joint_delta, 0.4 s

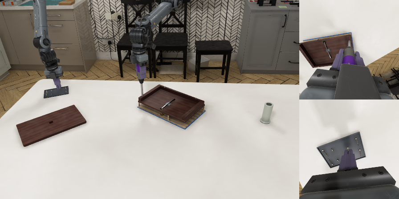R joints -38 39 -18 63 -20 -11 48, -21 -470 41, -2 5 -100, 7 100 5, 2. L joints -6 3 -46 88 17 -82 -43, 277 4 196, -1 0 -100, -95 -30 1, 35. Torso joints 746. Base. Camera 1465 -169 812, -83 15 -54, 20 98 -5

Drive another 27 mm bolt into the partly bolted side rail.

R518489532571359466649498 L496499504494498513499490 T499
